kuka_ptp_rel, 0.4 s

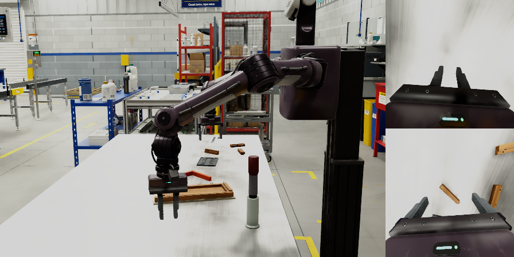R joints 88 62 -127 43 -62 25 -29, 444 -649 850, -2 -2 -100, -96 -28 2, 110. L joints 98 54 -131 66 -59 18 -150, 520 482 856, 0 0 -100, 97 26 0, 31. Torso joints 757. Base. Camera 344 1623 1336, 9 -98 -19, -100 -9 -1

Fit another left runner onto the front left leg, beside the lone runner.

R: PTP_REL {A1 -2.82, A2 -1.99, A3 2.67, A4 0.46, A5 -1.53, A6 -6.20, A7 -22.32}
L: PTP_REL {A1 -0.68, A2 -0.24, A3 0.01, A4 -0.38, A5 0.59, A6 0.05, A7 0.10}
SET_torso({t1 4.4})
